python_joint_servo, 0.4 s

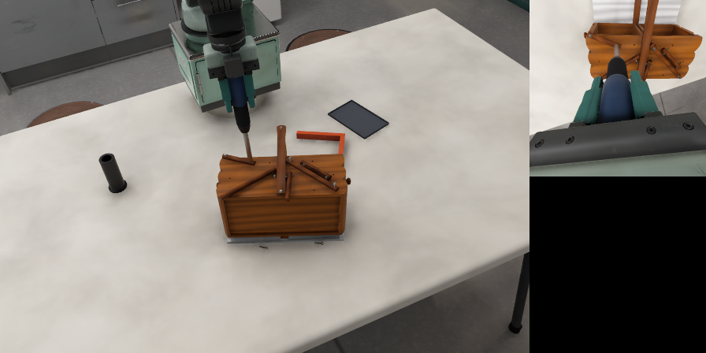R joints 8 20 -4 108 4 48 -2, 453 -111 324, 10 1 -99, 21 98 4, 34. Camera 1240 -337 920, -67 22 -70, 39 92 -8
arm.servo_j([0.136, 0.341, -0.071, 1.878, 0.075, 0.829, -0.038])
arm.gripper.move(0.034)

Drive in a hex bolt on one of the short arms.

arm.servo_j([0.140, 0.342, -0.069, 1.867, 0.081, 0.849, -0.044])
arm.gripper.move(0.000)
